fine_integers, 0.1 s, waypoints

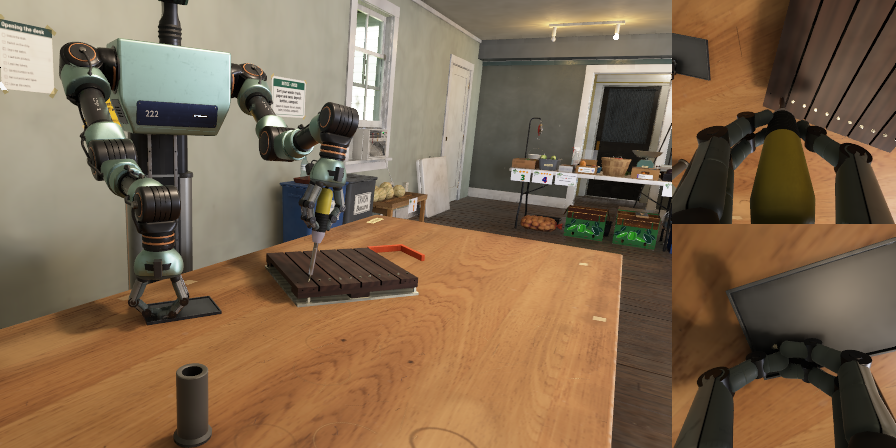R 618 -186 761, 0 0 -100, 29 96 0, 0, tips 0 -4 128, 12 5 129, -12 2 128. L 655 163 939, 1 -16 -99, -5 99 -16, 23, tips 0 21 145, 12 -20 146, -12 -20 146. Base. Camera 1544 -415 1168, -80 56 -21, 56 83 5
61800,-18617,76129,4640,31060,-7,0,0,-424,12751,1151,453,12883,-1151,184,12797,65516,16257,93856,-840,31212,-2477,2343,0,2055,14509,1151,-1962,14585,-1152,-2035,14608,0,0,0

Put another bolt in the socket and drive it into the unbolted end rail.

61762,-18727,76445,4647,31066,-3,0,0,396,12147,1152,-397,12497,-1151,-410,12515,65607,14541,93968,-847,31327,-1256,933,0,39,13694,1152,-415,14031,-1151,-334,13931,-7,1,-3
